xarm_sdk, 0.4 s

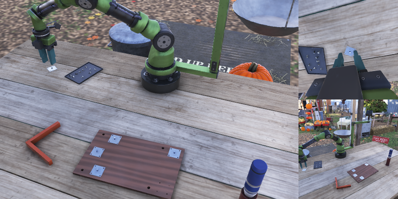R 88 -505 814, 0 0 -100, -2 -100 0, 34. Camera 966 331 1502, -72 -29 -64, -36 93 -1
arm.set_servo_cartesian([88.0, -505.1, 813.9, -179.9, -0.2, -1.2])
arm.set_gripper_position(306)

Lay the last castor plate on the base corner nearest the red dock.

arm.set_servo_cartesian([83.5, -510.0, 795.9, -180.3, -0.2, -1.2])
